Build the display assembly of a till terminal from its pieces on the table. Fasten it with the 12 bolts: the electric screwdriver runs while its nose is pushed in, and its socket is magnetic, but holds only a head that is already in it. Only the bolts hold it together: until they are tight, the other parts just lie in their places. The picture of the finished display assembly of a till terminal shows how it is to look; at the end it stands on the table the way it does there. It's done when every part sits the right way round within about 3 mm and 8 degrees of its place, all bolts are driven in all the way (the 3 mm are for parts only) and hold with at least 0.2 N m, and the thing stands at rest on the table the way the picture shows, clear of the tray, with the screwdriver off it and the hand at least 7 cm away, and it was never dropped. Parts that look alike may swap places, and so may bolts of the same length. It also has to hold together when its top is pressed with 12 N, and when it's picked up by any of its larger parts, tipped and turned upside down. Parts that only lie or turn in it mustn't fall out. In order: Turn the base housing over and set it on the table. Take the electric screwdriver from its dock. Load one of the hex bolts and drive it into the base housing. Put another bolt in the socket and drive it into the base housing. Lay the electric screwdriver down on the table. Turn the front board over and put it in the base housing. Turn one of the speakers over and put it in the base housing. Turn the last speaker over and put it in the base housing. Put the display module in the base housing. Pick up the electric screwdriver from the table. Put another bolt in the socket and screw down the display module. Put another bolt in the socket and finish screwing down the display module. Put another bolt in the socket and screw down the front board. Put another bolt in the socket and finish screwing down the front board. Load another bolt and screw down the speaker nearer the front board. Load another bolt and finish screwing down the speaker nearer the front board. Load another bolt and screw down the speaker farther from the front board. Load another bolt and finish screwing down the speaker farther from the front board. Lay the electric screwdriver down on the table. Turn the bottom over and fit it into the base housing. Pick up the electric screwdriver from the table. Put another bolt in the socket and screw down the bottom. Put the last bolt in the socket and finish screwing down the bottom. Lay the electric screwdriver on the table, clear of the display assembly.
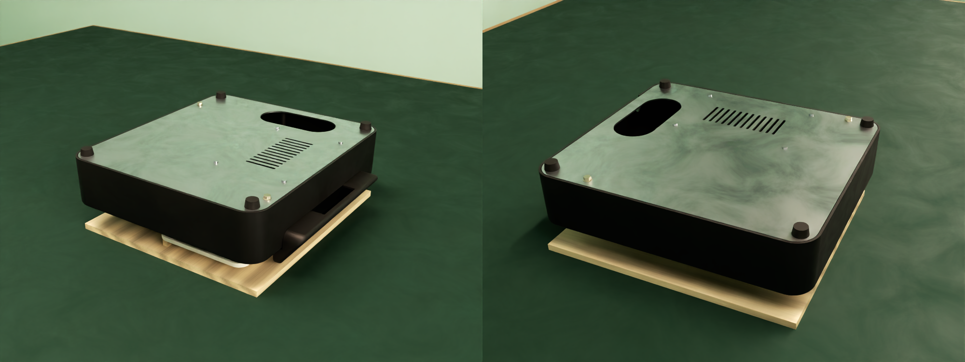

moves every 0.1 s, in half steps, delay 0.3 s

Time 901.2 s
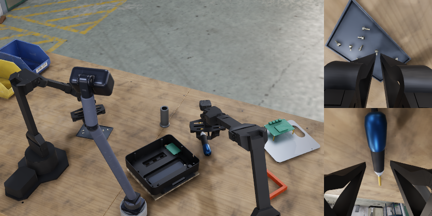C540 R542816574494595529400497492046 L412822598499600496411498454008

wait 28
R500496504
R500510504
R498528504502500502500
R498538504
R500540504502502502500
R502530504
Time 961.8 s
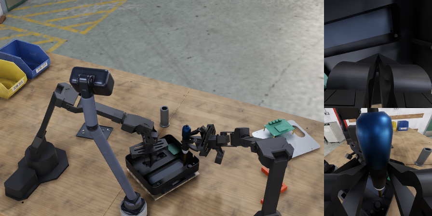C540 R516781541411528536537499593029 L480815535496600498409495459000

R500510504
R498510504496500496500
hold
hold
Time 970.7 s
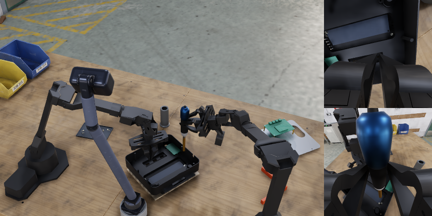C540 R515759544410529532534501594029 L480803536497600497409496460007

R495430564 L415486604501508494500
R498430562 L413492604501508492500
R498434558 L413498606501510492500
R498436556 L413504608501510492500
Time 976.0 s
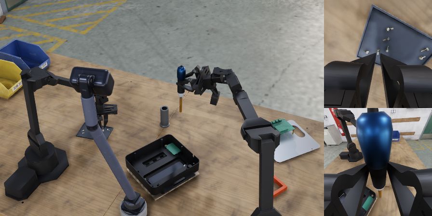C540 R513738577410529532534500594029 L425822602499600496401499484008

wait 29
L502500502
R501466492 L502508502502498498500
R501462488 L500518500502496498500
L500520500
R501460488 L500518500
hold
hold
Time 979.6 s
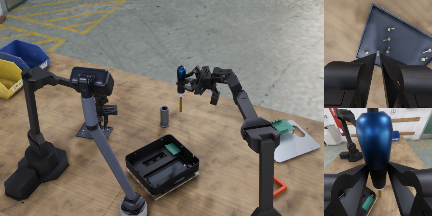C540 R513738577410529533534500594029 L425824602500600497401499483008

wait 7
L500502500500498500492
hold
hold
hold
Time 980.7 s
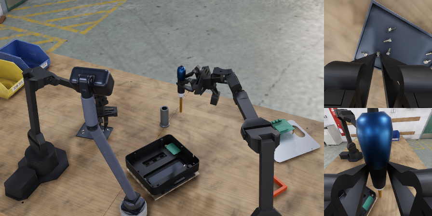C540 R513738577410530532534500594029 L425826602500600497401499483008

hold
hold
hold
hold
hold
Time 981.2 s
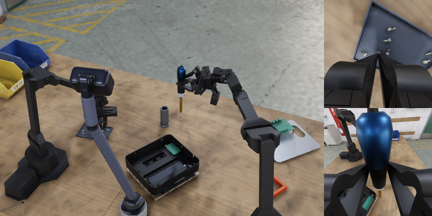C540 R513738577410530532534500594029 L425826603500600497402499482001

hold
hold
hold
hold
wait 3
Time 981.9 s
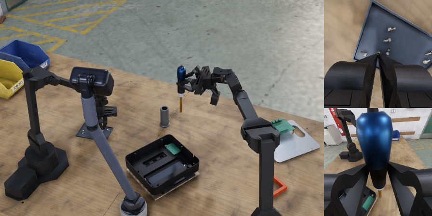C540 R513738577410530532534500594029 L425826603500600497402499482001

hold
hold
hold
hold
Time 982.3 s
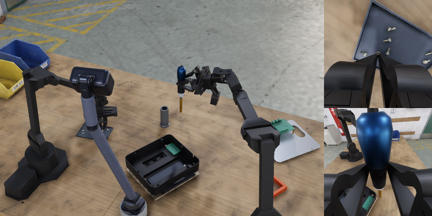C540 R513738577410530532534500594029 L425826603500600497402499482002

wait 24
L506480501502500496500
L512452503503500494500
L532436499493494487500
L561430496482488478500
L592434487469480469500
L617436476458472460500
L632440465450468457500
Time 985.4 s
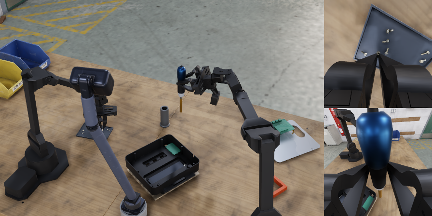C540 R513738577410530532534500594029 L425823602500600495402499481002

L641438460446468454500
L645436461445468452500
L649432461445466452500
L651430463445466452500
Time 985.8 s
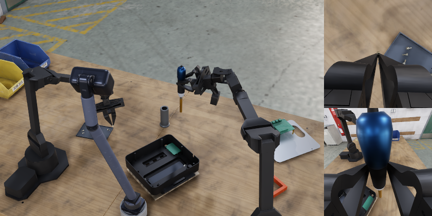C540 R513738577410530532534500594029 L440814597520595476406511467002

L653428463442464454500
L648428465442464454500
L644428468444464454500
L642428472444462454500
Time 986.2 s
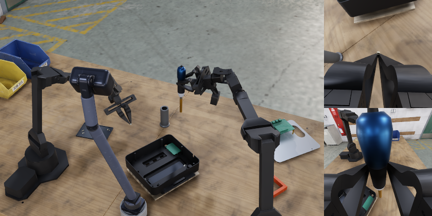C540 R513738577410530532534500594029 L462806591547576455418518445002

L639430474444460454500
L635430476446460456500
L631432477448462458500
L612436481455468465500
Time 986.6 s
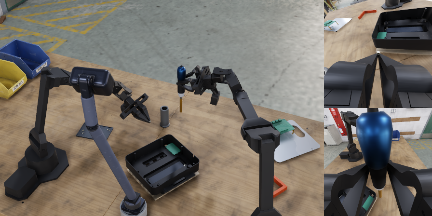C540 R513738577410530532534500594029 L484797584571546447435514425002

L590444487465474472500
L565446495476482477500
L546444499488488481500
L530432501
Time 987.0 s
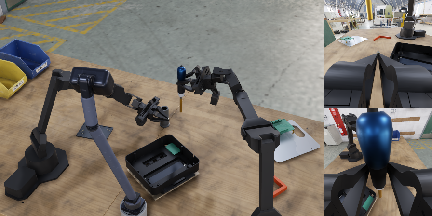C540 R513738577410530532534500594029 L504789579588514454454500411002

L518420500
L512420499
hold
hold
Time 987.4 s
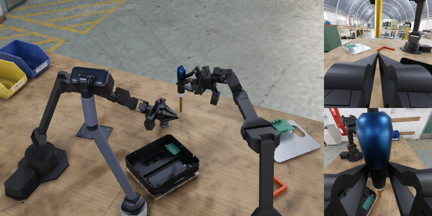C540 R513738577410530532534500594029 L512784578592502460460494408002

hold
hold
hold
hold
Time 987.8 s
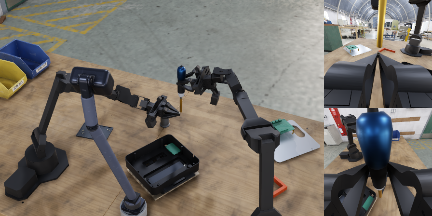C540 R513738577410530532534500594029 L514780578592503461461492408002

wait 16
L502448498
L503446494
L505442492
L505440488
L507436489
L505432490
L505432494
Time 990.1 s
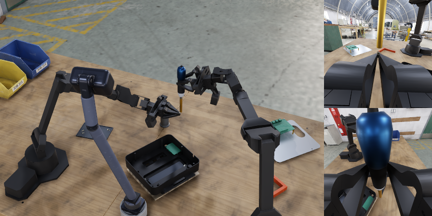C540 R513738576410530532534500594029 L514780578592503461461492408002

L504434496
L504430496
L505428494
L505426494
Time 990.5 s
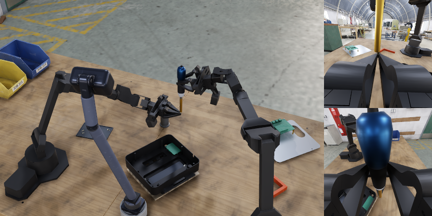C540 R513738576410530532534500594029 L515778576592504461461492408002

L505428492505502488500
L505428492507502491500
L503428490509502495500
L501428492510502497500
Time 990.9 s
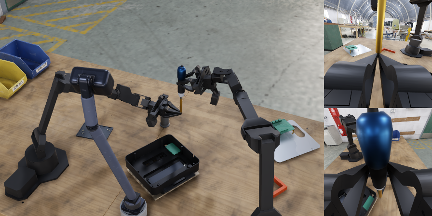C540 R513738577410530533534501594029 L515778577592504461462491408002

L499428494512502497500
L498428496
L500428496509500491500
hold
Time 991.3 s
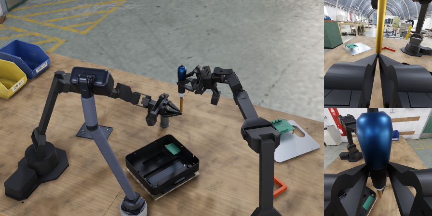C540 R513738577410529533535501594029 L515778577592509461462491408002

hold
L500428496
hold
hold
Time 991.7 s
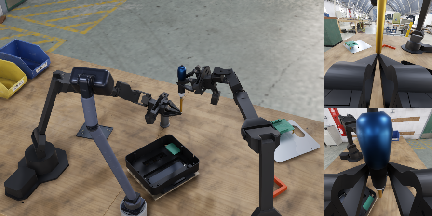C540 R513738577410529533534501594029 L515778577591513461462492408002

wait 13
R499466488 L500428496
R501470488 L502426500
R505478486 L502420500
R507492487 L498412496
R509502489 L495406493
R509502491 L497406494
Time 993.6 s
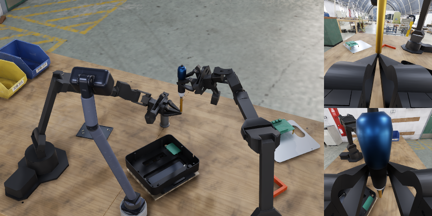C540 R513738577410529533534500594029 L515778577591514461462492408002

R507498495 L496410496
R500486498 L496420496
R496476502 L496428496
R494470501 L496432496
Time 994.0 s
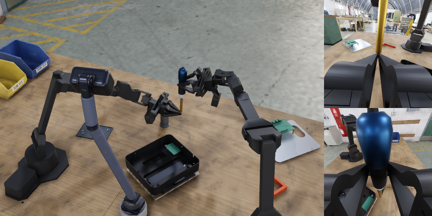C540 R514739576409527533533498594029 L515779576591515461462491408001

R494470501 L498436498
R494470499 L498442496
R494470497
R494470497 L499446494
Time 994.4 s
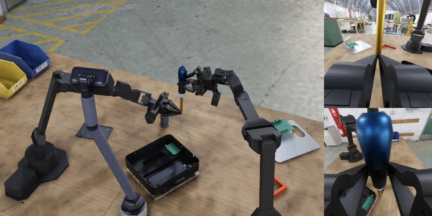C540 R514738576410528533535500594029 L515778577591513461462493408002

hold
hold
hold
hold
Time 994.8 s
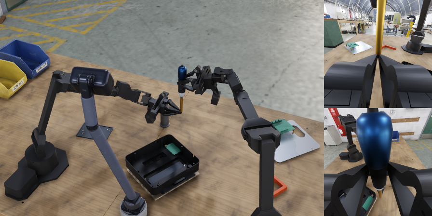C540 R514738577410529533535500594029 L515777577592512462462493408002

hold
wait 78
L499452492503502490514
R497474494506500503500 L499452492503502490509
R499476494 L501454494
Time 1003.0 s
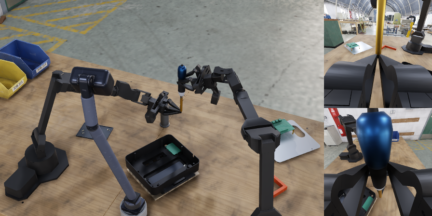C540 R513737577410529533534500594029 L515777577592512462462493408002

L500454498
L500454498
R495464485506500505500 L488460503
R491448469510498505500 L471470511505500492500
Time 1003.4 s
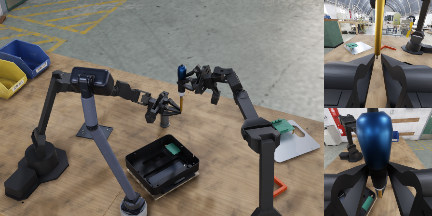C540 R513737577410529533534500594029 L515776577591512461462493408011

R485446454510496505500 L455478505515508493500
R476444441512494505500 L446482493527518495500
R471448433 L443482468545534495500
R469458432511494507500 L439480446561550494500
R467468430509494507500 L431486427575564496500
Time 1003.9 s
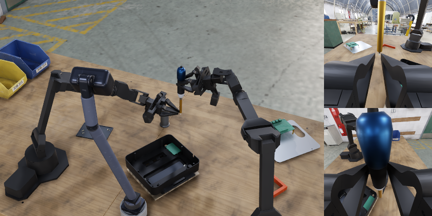C540 R512738575410530532534500594029 L511778578591513460460496408011

R465472426509492507500 L424494418585574497500
R460476418507492507500 L418500413591580495500
R453480409507490507500 L413506409593582493489
R447484404507490507500 L411510410591584491500
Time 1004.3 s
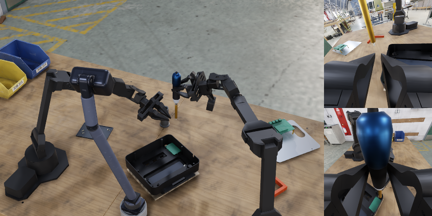C540 R507740567409529529530499595029 L501782570577530443437522426011

R442490402507488507500 L410510416592584489500
R440494399507488507500 L410514418590584487500
R438496395507488507500 L409516422590584485500
R437498391507488507500 L413518425588584483500
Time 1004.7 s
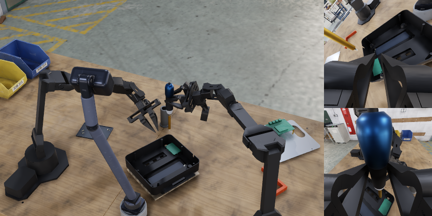C540 R499744555407529524525500597029 L488787556549560436415548480011

R437498391505488507500 L417518429586582483500
R442500398505488507500 L426514438580576482500
R449504410505490507500 L437510447572568481500
R461522434503494506500 L450508459558556484500
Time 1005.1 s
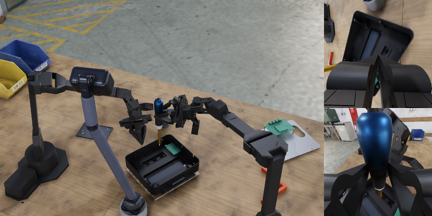C540 R489750539406529517517499598029 L473793543526585454423547544000

R474546459502498504500 L463512470543544488500
R486560482 L478520482529528493500
R496566498 L491530491
R498560504 L498526498
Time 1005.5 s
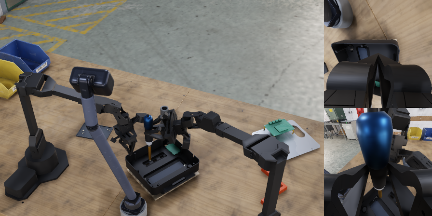C540 R480758526405529511511499599029 L462798534519596481451527583000

R498540502498504504500 L502518500502502496500
R496524500
R496516498
R494508495500500504500
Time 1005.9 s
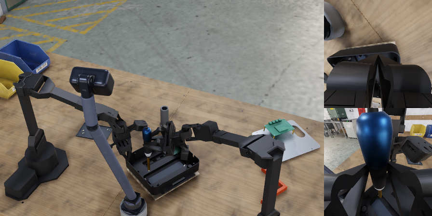C540 R479770525405529511510498599029 L460803532520597488459520589000

hold
hold
hold
hold
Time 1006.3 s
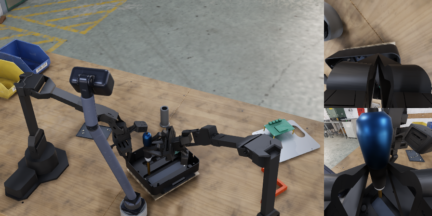C540 R479775524405530511512499599029 L460804532520597488459519589000

hold
hold
hold
hold
hold
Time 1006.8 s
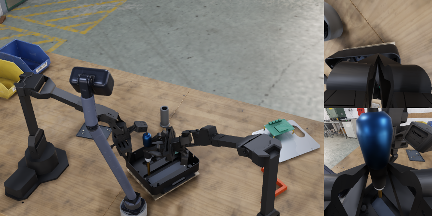C540 R479776524405530511512499599029 L460804532520597488459519589000

hold
hold
hold
hold
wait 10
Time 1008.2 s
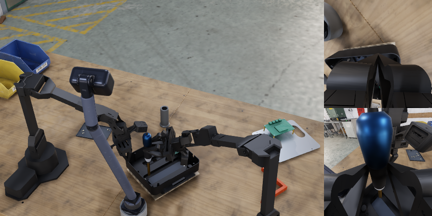C540 R479776524405530511512500599029 L460804532520597488459519589000

hold
hold
hold
hold
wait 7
